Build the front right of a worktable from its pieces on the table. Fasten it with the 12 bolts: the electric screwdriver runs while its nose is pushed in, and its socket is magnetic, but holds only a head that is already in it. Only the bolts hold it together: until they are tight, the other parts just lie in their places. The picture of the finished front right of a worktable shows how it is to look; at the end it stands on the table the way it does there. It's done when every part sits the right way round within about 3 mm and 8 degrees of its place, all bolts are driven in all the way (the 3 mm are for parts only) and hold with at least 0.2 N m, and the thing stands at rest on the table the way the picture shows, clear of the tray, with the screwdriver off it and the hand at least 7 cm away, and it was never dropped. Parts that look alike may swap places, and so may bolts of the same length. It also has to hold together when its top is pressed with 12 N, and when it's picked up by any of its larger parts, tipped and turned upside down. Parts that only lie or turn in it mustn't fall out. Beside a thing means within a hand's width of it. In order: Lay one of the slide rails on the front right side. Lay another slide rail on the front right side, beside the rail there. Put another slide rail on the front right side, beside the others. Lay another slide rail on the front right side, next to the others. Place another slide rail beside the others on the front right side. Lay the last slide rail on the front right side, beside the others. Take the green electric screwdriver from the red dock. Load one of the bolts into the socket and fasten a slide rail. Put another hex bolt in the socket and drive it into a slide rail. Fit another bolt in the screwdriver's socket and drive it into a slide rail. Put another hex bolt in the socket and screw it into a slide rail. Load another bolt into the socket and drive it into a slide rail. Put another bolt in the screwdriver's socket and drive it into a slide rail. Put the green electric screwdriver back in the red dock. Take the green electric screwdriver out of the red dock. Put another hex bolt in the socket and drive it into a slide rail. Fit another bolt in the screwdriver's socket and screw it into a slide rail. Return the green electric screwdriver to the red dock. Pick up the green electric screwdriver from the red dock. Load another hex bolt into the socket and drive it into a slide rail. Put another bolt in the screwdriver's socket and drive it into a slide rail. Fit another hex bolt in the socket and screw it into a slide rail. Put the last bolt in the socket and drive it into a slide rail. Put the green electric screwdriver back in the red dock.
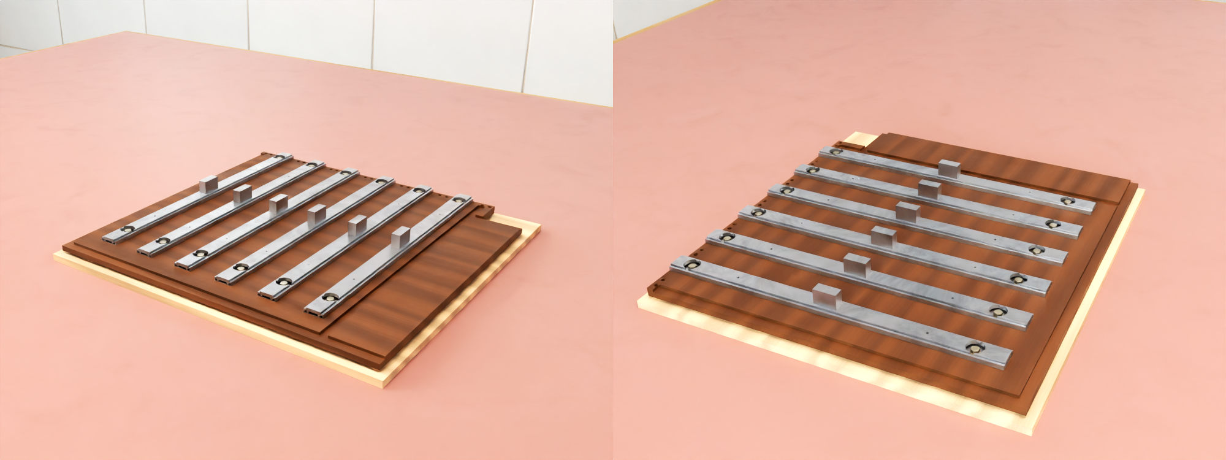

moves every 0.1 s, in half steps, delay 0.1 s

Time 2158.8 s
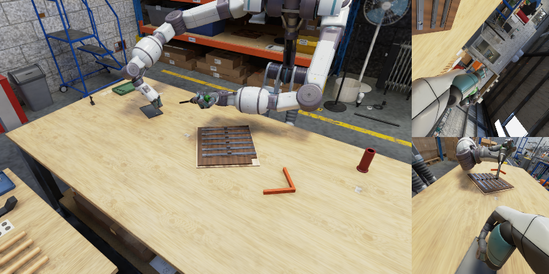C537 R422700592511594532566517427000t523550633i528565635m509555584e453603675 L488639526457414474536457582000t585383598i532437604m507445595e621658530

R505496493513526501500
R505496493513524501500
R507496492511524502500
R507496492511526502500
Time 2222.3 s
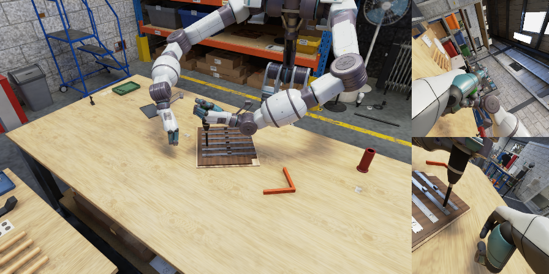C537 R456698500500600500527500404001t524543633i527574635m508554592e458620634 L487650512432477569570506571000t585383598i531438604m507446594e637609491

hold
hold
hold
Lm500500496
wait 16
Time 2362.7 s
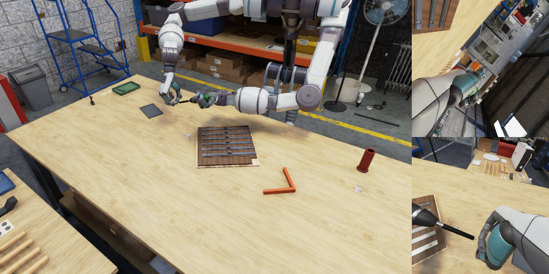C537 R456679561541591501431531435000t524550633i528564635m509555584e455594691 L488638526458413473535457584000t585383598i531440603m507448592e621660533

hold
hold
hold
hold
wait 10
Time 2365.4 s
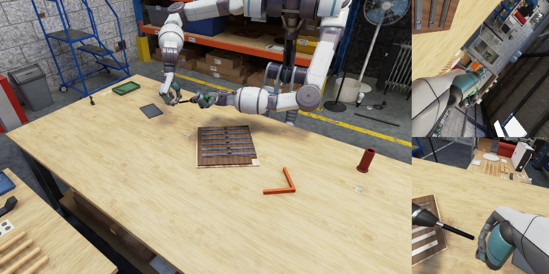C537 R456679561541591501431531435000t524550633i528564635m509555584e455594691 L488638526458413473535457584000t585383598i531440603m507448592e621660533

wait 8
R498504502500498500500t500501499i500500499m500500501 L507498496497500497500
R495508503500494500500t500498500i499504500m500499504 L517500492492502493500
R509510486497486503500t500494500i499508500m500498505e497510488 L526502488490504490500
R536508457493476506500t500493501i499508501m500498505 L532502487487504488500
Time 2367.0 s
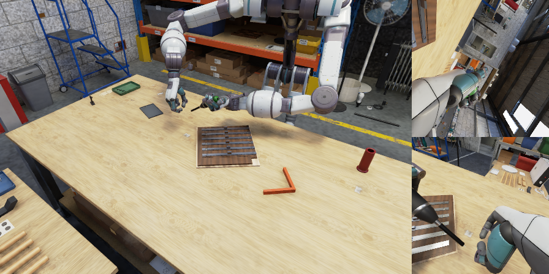C537 R466682549535594506450524417000t524543633i527573635m509553591e455604683 L499640523444418490533466588000t585383598i531440603m507448592e636657522

R554512431490464510500m500502501 L551502481477506479500
R557516434490464510500m500501501 L551502479477508479500
R555518435492462508500 L551500479477508479500e572450453
R555518435492462508500 L548500477475506479500
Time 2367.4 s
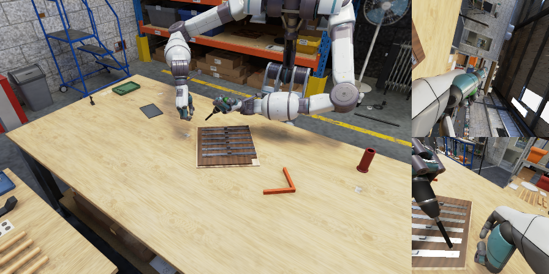C537 R477686534526596508474515405001t524543633i527573635m509554592e457617670 L509641519431428505532476592000t585383598i531440603m507448592e652649512

R556518436492464508500 L546504477475506479500
R554518437492464508500e512532436 L547504479477508479500
R554516437490462508500 L549500479477508479500
R553516435490462508500 L549498481477508479500e567438469
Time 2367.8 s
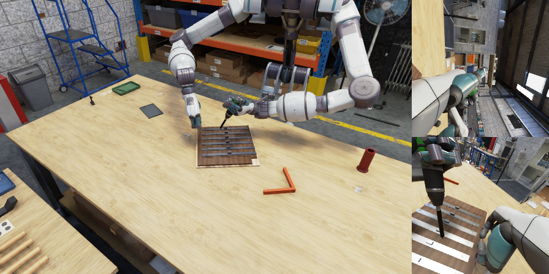C537 R488689520518598509501509400001t524543633i527573635m509554593e460626656 L519642515422441520534487593000t585383598i531440603m507448592e667638504

R554520437492464508500 L551500481477506479500
R551514433492464508500 L551500479475506479500
R551514433492462508500 L549498481475508479500
R553516435490462508500 L547496481477508479500e562434482
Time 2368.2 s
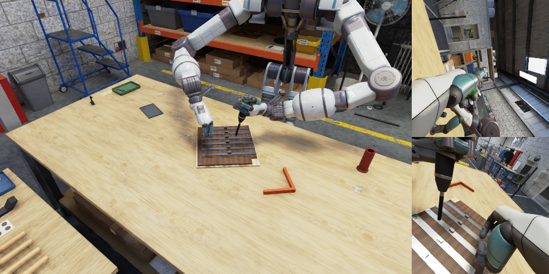C537 R499693506509599506528503404001t524543633i527573635m509554593e464632640 L529643512415458532536498593000t585383598i531440603m507448592e681626499

R552516439490464510500 L544504484479506480500
R549516444492466508500 L536518488482506484500
R541516456493472506500 L521528493487504488500
R530510467495480505500 L507530494
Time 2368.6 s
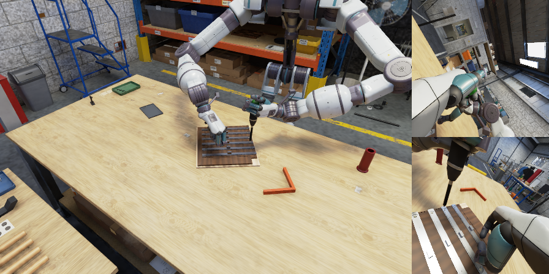C537 R510697493502600502552500415001t524543633i527573635m509554593e470636624 L538647509412474540540505591000t585383598i531440603m507448592e692616496

R515504482497490503500 L498520498
R505502495
L498498502498500498500
L500498502
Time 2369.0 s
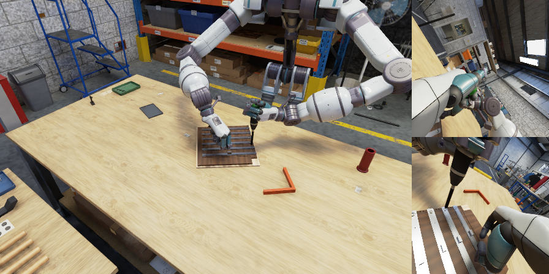C537 R513698489500600500558500419001t524543633i527573635m509554593e472638619 L537650509412476541541506591000t585383598i531440603m507448592e692617497

hold
hold
hold
hold
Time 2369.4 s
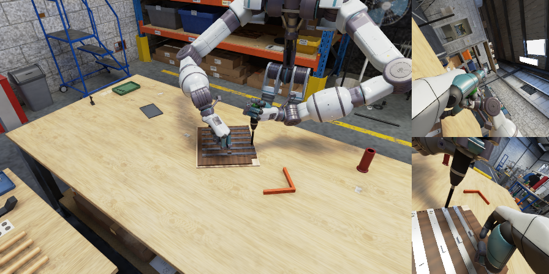C537 R513698489500600500558499418001t524543633i527573635m509554593e472638619 L538650509412476541541506591000t585383598i531440603m507448592e692617497

hold
hold
hold
L500498500
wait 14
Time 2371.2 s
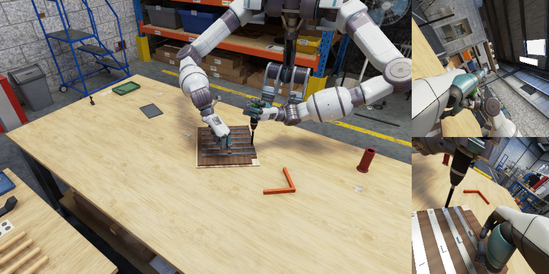C537 R513698489500600500558499418001t524543633i527573635m509554593e472638619 L538650509412476541541506591000t585383598i531440603m507448592e692617497

hold
hold
hold
hold
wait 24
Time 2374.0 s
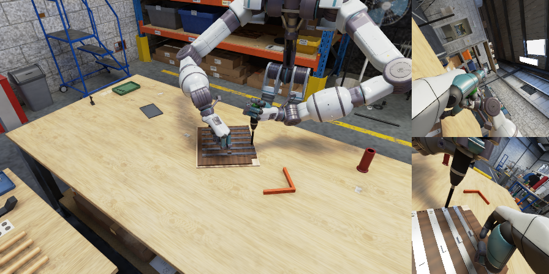C537 R513698489500600500558499418001t524543633i527573635m509554593e472638619 L538650509412476541541506591000t585383598i531440603m507448592e692617497

hold
hold
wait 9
L500500502497500497500
L499504504
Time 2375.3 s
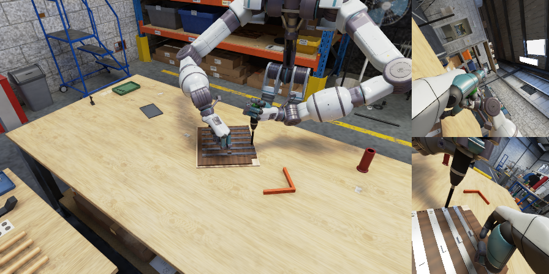C537 R513698489500600500558499418001t524543633i527573635m509554593e472638619 L538650509412476541541506591000t585383598i531440603m507448592e692617497

L499508506495500497500
L499510504e493500497
L500508502
R500498500 L500506502500502498500
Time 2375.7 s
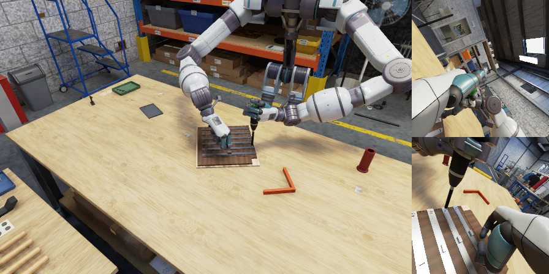C537 R513698489500600500558499418001t524543633i527573635m509554593e472638619 L537652510412478541541508591000t585383598i531440603m507448592e692617497

L500504502500504498500
L502502500500506498500
L502502500500506498500
L502502500498504498500
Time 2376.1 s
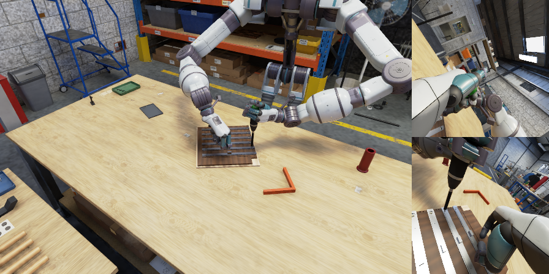C537 R513698489500600500558499418001t524543633i527573635m509554593e472638619 L538653510413478544543507590000t585383598i531440603m507448592e691617496

L502500502498504498500
L502500502500506498500
hold
L502502502498504498500
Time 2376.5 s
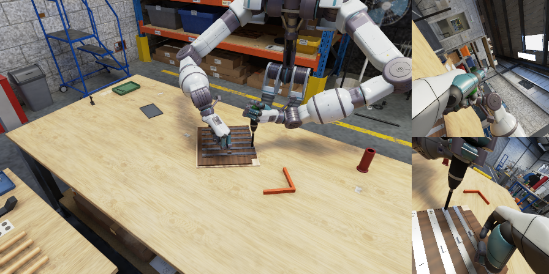C537 R513698489500600500558499418001t524543633i527573635m509554593e472638619 L538654510414478547546507588000t585383598i531440603m507448592e691616496

L501502504498506500500
L500502502500506500500
L500502502500504498500
L502500502500504498500
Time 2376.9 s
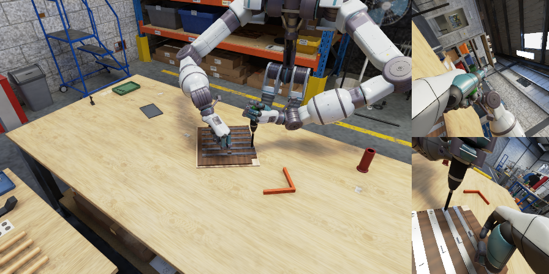C537 R513698489500600500558499418001t524543633i527573635m509554593e472638619 L538654511416478550550508586000t585383598i531440603m507448592e691615495

L502498502498504498500
hold
L500500500
hold
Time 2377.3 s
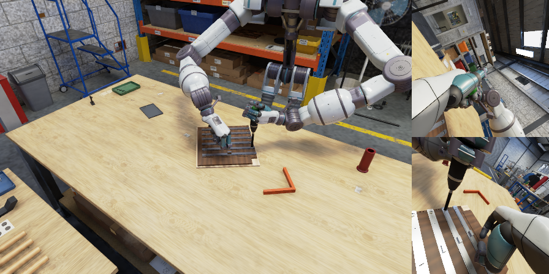C537 R513698489500600500558499418001t524543633i527573635m509554593e472638619 L539655511417478552552508585000t585383598i531440603m507448592e691614495

hold
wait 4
L500500500
L500502500
hold
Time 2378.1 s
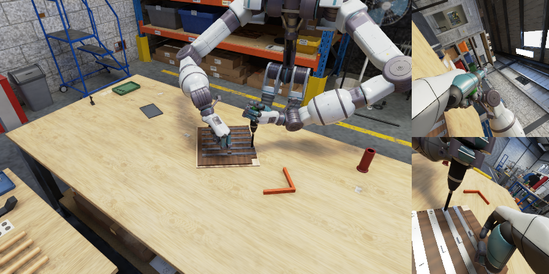C537 R513698489500600500558499418001t524543633i527573635m509554593e472638619 L539655511417478552552508585000t585383598i531440603m507448592e691614495

L498502500
hold
hold
hold
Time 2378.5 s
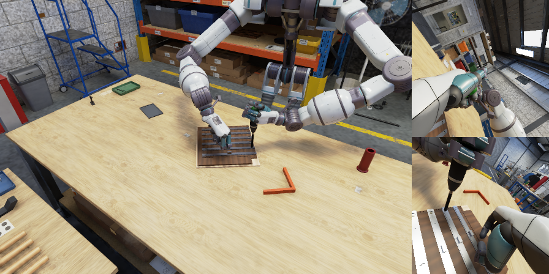C537 R513698489500600500558499418001t524543633i527573635m509554593e472638619 L538655511417479552552508585000t585383598i531440603m507448592e690614495

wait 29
L500502500
L498504502
L497506503
L498508502
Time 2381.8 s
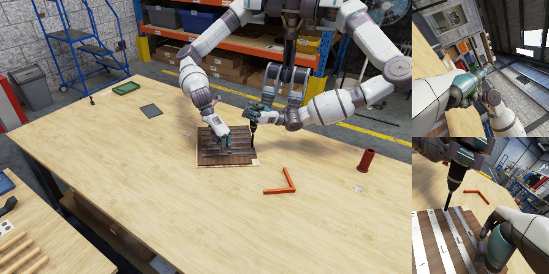C537 R513698489500600500558499418001t524543633i527573635m509554593e472638619 L538656511417479552552508585000t585383598i531440603m507448592e690615495

L498508502
L500506500
hold
hold
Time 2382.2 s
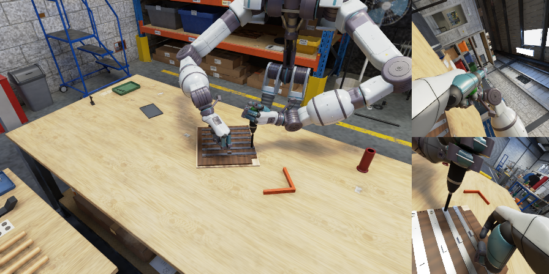C537 R513698490500600500558499418001t524543633i527573635m509554593e472638619 L538656512417480552552508585000t585383598i531440603m507448592e690615495

L500504500
hold
hold
L500504498
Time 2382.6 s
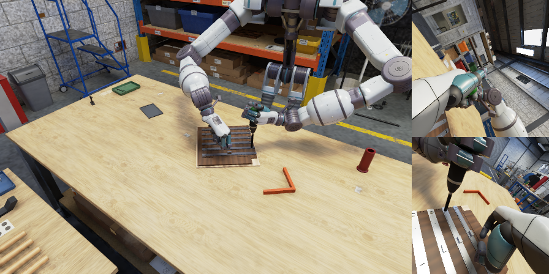C537 R513698490500600500558499418001t524543633i527573635m509554593e472638619 L538656512417480552552508585000t585383598i531440603m507448592e690615495

L500506498
hold
L502502498m500499495
L502498498
